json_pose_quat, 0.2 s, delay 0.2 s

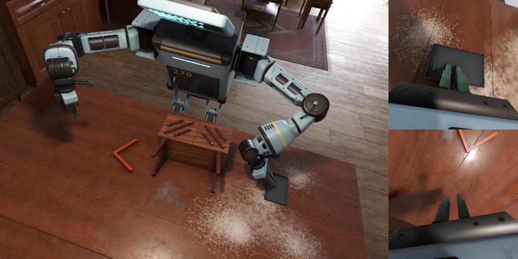R 524 -366 236, 0 -1 -100, 67 74 -1, 18. L 402 482 26, 0 70 -72, 100 0 0, 12. Base. Camera 1159 258 1019, -67 -14 -73, -30 95 9
{"right": {"position": [0.524, -0.366, 0.236], "rotation": [0.001, -0.361, -0.933, 0.003], "gripper": 0.018}, "left": {"position": [0.402, 0.482, 0.026], "rotation": [0.266, -0.656, -0.654, -0.267], "gripper": 0.012}, "base": [0.000, 0.000, 0.000]}

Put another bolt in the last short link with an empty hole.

{"left": {"position": [0.403, 0.483, 0.018], "rotation": [0.266, -0.654, -0.656, -0.267]}}
